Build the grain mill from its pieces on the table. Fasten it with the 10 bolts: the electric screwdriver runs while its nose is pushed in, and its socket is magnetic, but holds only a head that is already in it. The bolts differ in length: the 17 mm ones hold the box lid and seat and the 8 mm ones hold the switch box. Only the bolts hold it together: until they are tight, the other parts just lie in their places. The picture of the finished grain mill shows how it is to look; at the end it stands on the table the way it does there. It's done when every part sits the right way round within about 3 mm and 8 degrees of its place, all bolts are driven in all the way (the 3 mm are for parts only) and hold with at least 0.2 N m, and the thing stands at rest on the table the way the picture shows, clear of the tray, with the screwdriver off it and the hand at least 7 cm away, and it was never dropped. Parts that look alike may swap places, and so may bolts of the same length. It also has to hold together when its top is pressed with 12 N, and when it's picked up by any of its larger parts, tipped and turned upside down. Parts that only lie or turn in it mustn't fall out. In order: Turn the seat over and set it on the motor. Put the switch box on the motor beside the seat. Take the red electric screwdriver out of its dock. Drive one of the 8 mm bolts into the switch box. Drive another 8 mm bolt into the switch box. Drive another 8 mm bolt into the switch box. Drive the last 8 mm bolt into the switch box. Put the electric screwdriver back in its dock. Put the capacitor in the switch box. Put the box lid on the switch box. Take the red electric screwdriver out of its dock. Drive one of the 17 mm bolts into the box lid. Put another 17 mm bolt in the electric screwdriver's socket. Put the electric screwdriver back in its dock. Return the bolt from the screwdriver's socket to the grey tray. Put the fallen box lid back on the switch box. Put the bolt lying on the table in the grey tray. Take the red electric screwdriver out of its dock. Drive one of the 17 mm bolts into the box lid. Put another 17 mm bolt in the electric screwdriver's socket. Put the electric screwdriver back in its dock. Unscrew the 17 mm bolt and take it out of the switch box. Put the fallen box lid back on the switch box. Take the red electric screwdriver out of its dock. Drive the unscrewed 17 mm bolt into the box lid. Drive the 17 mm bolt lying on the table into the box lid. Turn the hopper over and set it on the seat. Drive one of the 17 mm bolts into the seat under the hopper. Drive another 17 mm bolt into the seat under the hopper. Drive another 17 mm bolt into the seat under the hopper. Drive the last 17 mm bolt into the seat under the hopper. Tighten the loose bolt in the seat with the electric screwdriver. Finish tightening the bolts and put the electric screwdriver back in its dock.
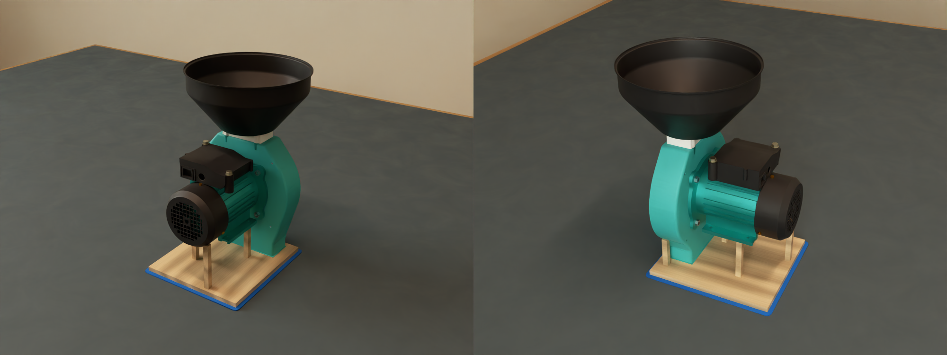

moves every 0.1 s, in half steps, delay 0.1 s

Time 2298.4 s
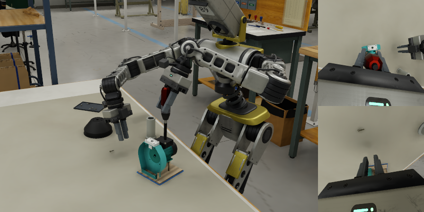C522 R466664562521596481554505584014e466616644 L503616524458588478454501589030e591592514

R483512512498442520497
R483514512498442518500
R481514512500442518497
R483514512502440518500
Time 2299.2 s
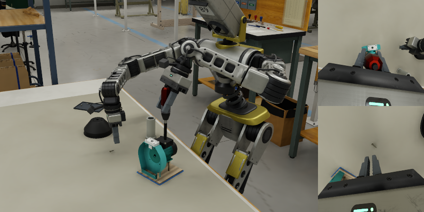C522 R459670567508599493470509595009e467615642 L503616524458588478454501589030e591592514

R483510510505448509500
R487510510505456509500
R491506505505468505500
R494502503502480504500
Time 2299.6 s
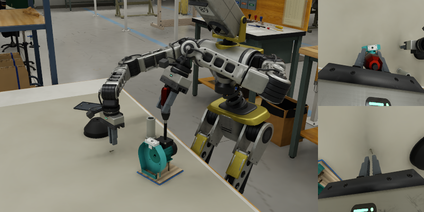C522 R455673569501600500432501574009e467613640 L503616524458588478454501589030e591592514

hold
hold
R500500500
hold
hold
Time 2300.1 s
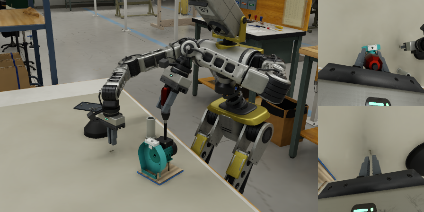C522 R454673569500600500428500570009e467613640 L503616524458588478454501589030e591592514

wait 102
R500502500
R500506500
R502512502500498500500
R502520502
R502526500500498500500
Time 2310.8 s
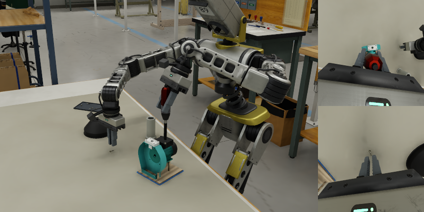C522 R455675570500600500428500569009e467615640 L503616524458588478454501589030e591592514

R502526500
R502520500
R500514500
R500512500
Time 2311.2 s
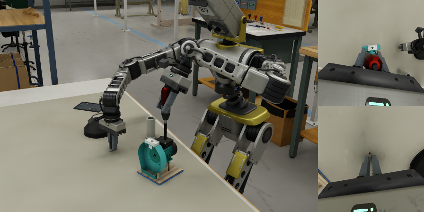C522 R455679570500600500427500569009e468617640 L503616524458588478454501589030e591592514

R500510500
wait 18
R500502500
hold
R500500500
hold
R500500500500500500497
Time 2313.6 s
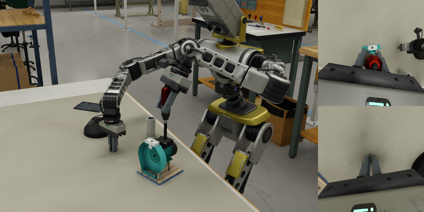C522 R455681569500600500427500568009e468617640 L503616524458588478454501589030e591592514

hold
hold
hold
R500498500
R500492502
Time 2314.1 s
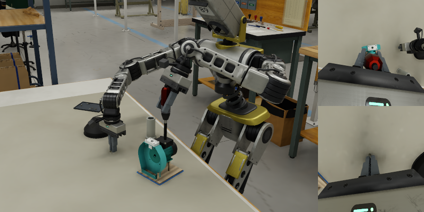C522 R455681569500600500427500568002e468617640 L503616524458588478454501589030e591592514

R500482500
R500472500
R500470500
R500476500
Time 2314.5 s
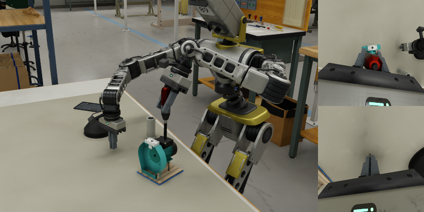C522 R455676570500600500427500568002e467615640 L503616524458588478454501589030e591592514

R500484500
hold
hold
hold
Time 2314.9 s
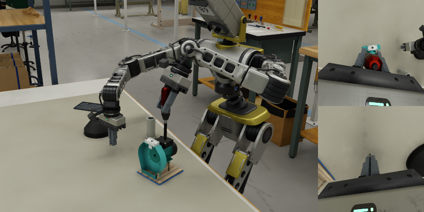C522 R455674569500600500427500569002e467614640 L503616524458588478454501589030e591592514

R500500500
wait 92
R500500500500502500500 L498496502
R502498500498508498500 L493492507
R502496498496516496500e498494504 L484486514
R504494496493528495500 L469476526500498500500
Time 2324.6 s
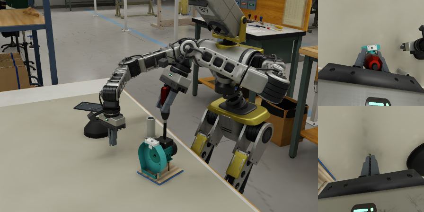C522 R455673569501600499430501572002e467614641 L502615525458588478454501589030e588591514

R505492495491540493500 L452466538
R507490495491550489500 L439458547
R509486491490556487500 L434454554
R509486491490556485500 L432454556
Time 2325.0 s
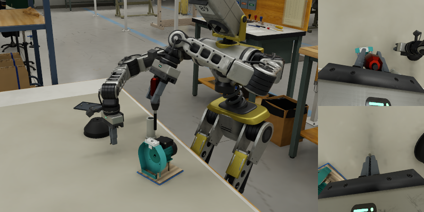C522 R456672568505600493453509588002e466614643 L492609532458588478454501589030e578586519

R509488491490556483500 L432456556
R509488493492556481500 L438464552e442466557
R509486493494556481500e494502517 L447474545
R511486491495556478500 L463490531
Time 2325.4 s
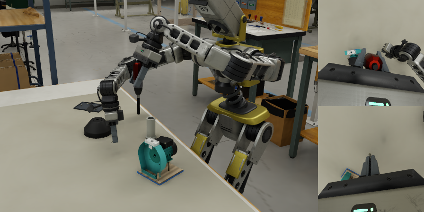C522 R459669566513597481502519598002e465617648 L476599546458588477453501588030e560577534

R509484491495556476500 L478504519
R509488491497556476500 L489512507
R509486491497554474500 L498512502
R509486491497552472500 L502506500
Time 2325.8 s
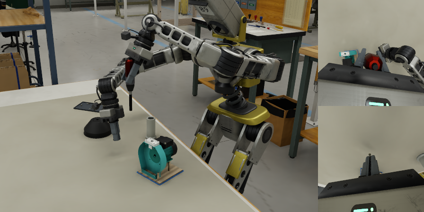C522 R461665564519594471546518587002e465618651 L471600549458588477454501589030e557578536

R509486493499552472500
R509486493500552470500
R509486493502552468500e498504514
R509486491502550468500
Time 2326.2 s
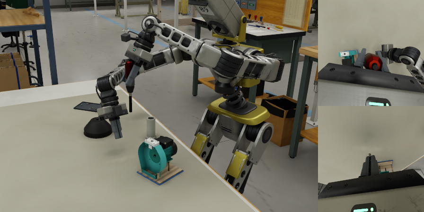C522 R463662562526588461579504561002e465620654 L472601549458588477454501589030e557578536

R509484491502548468500
R509484493504548465500
R509486493504548463500
R509488493503546461500
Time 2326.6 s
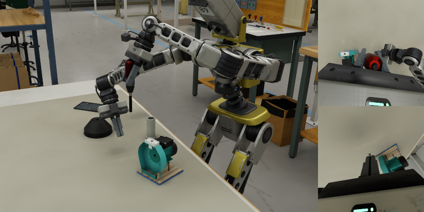C522 R465659560532582452594480527002e465622657 L472601549458588477454501589030e557578536

R507486493505546461500
R509484493507544459500
R511482493507542459500
R509486493509542459500e501502510
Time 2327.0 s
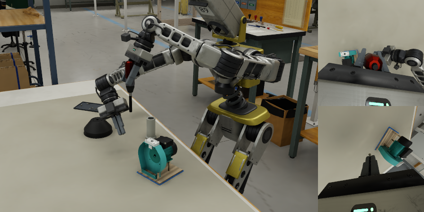C522 R467656559537573443587451493002e465624659 L472601549458588477454501589030e557578536

R507486493509540457500
R507484493509538455500
R509484493509538455500
R509484491510536452500
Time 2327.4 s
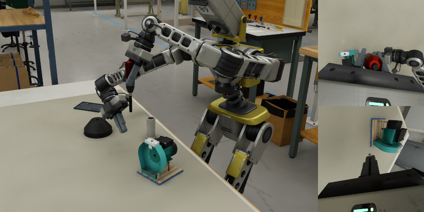C522 R468652557542564436559427465002e466626661 L472601549458588477454501589030e557578536

R509484491510534452500
R509486493512532452500
R507484495512532450500
R507482493512530450500e501502508
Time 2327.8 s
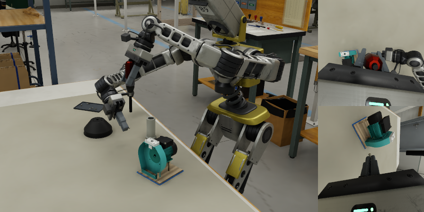C522 R470649555546554430518417447002e467628663 L472601549458588477454501589030e557578536

R509484493514528448500
R507484493514526448500
R505486495514526448500
R507484493514524448500
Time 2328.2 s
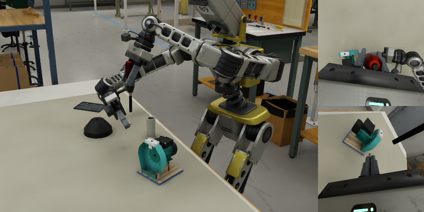C522 R472645554549543424473425440002e467629664 L472601549458588477454501589030e557578536

R507484493514522446500
R507484493516520446500
R507482495516518446500
R507482495516516446500
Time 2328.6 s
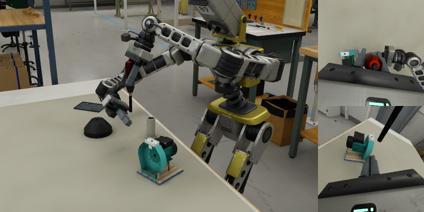C522 R473642552551531420436452440002e468631664 L472601549458588477454501589030e557578536

R507484495516514446500e500502502
R507486493514512450500
R505488495513510458500
R504492498509506471500
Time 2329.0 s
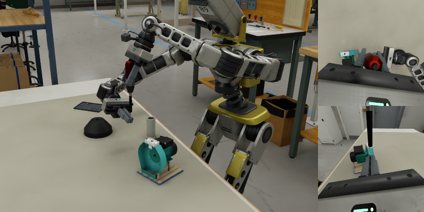C522 R475638551553519417418488444002e469632665 L472601549458588477454501589030e557578536

R504494500504502481500
hold
hold
R500500500500500500500
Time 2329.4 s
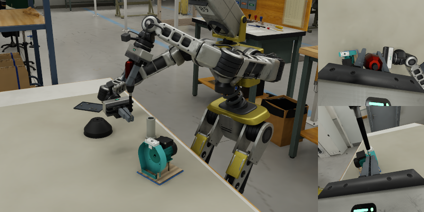C522 R476637551554516417416500446002e469632665 L472601549458588477454501589030e557578536

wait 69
L500502500
L500510500
L502514500
L502516502
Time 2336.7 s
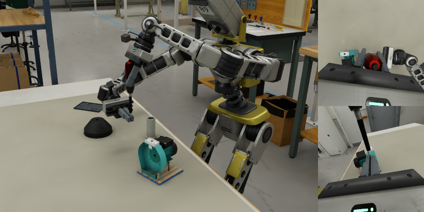C522 R476637551554516417416500446002e469632665 L472603549458588477454501589030e558579535

L500516502
R500498500 L500514500
R502498500494500497500 L500508500
R502496500485500490500 L500506502
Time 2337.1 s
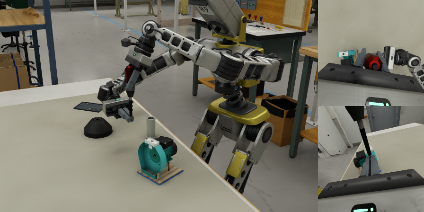C522 R475637551554515417416500446002e469633665 L472606549458588478454500589030e558581535

R500496498480500486500 L500506502
R500496498478500486500 L500510502
R502494498485500492500 L500512500
R502494500494500497500 L500510500
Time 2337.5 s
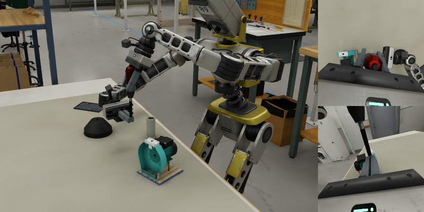C522 R476638550554500416416500446003e473639664 L472606549458588477454501589030e558581534

L500508500
hold
R500494498498500498500 L500502500
L500494500
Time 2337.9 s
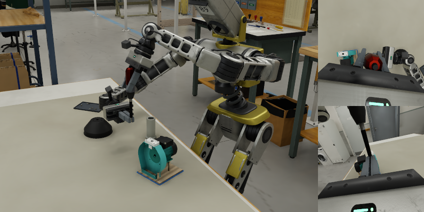C522 R476638550554498416416500446003e474640663 L472607549458588477454501589030e558582534

L500494502
L500498502
hold
hold
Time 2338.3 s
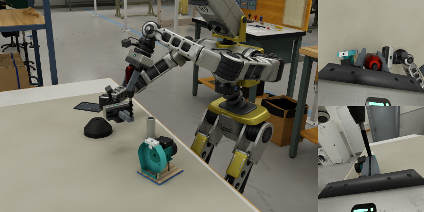C522 R476637550554497416416500446002e474640663 L472606549458588477454501589030e558581535

hold
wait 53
R500500500500500500507
hold
hold
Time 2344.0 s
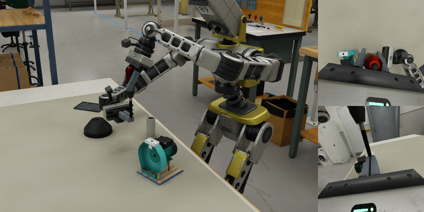C522 R476637550554497416416500446009e474640663 L472606549458588477454501589030e558581535

hold
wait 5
L500496500
R498500502 L502494500
R497500506 L508492499
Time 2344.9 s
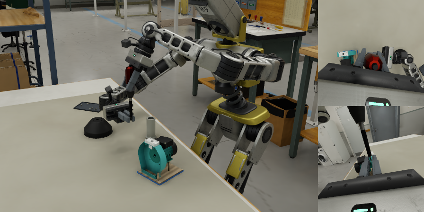C522 R476637550554497416416500446009e474640663 L472606549458588477454501589030e558581535

R492500517 L519492494
R483500528 L535496490
R478502537 L552506484
R475502541 L568518478
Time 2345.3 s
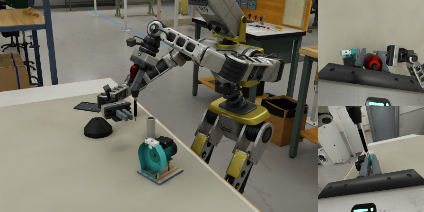C522 R473637555554497416416500446009e474640666 L478605548457588477454501589030e561581532

R476500539e503506524 L574524477e563516450
R481500528 L574524477
R488502518 L566524480
L550526484
